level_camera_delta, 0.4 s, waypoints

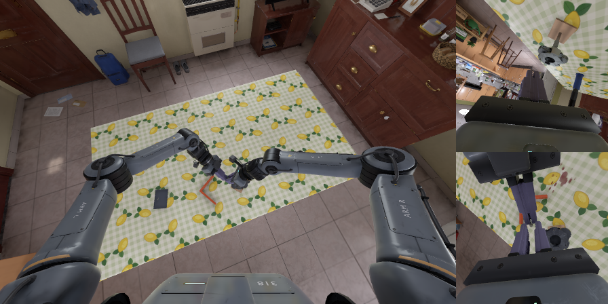R 10 761 149, -51 86 -2, 42 27 86, 16. L -20 774 161, 60 64 -49, 43 25 86, 2. Base. Head 0 69. Camera 984, 0 93 36, 100 0 0

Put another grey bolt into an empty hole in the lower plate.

R500500500500500500484 L500500500500500500498 B500500500 E499500
